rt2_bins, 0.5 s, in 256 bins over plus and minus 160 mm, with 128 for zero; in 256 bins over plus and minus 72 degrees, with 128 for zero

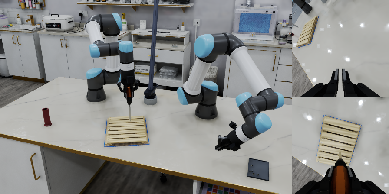R 446 29 257, 2 3 -100, -62 78 1, 30. L 563 565 88, -25 -61 -75, -40 77 -50, 8. Camera 1807 642 905, -85 -32 -41, -34 94 -2

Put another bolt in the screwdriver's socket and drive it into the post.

0 117 44 113 128 128 128 191 156 215 124 165 106 102 228
